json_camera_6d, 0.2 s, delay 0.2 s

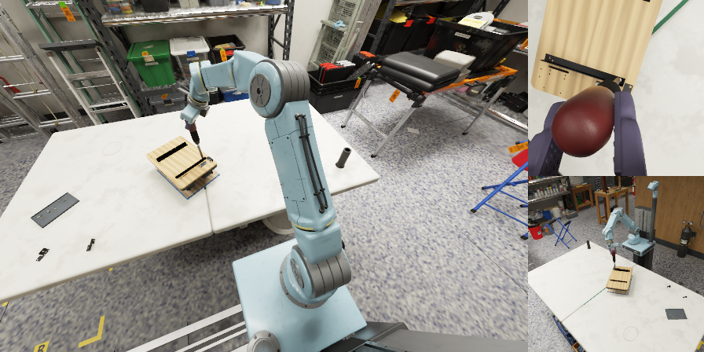R -282 -219 696, -48 47 74, 22 -75 62, 34. Base. Camera 707, 0 -62 -78
{"arm": {"position": [-0.282, -0.219, 0.696], "rotation": [-0.847, -0.461, -0.264, 0.219, -0.755, 0.619], "gripper": 0.034}, "base": [0.000, 0.000, 0.000]}

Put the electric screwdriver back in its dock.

{"arm": {"position": [-0.281, -0.229, 0.685], "rotation": [-0.847, -0.462, -0.264, 0.219, -0.755, 0.619], "gripper": 0.026}, "base": [0.000, 0.000, 0.000]}
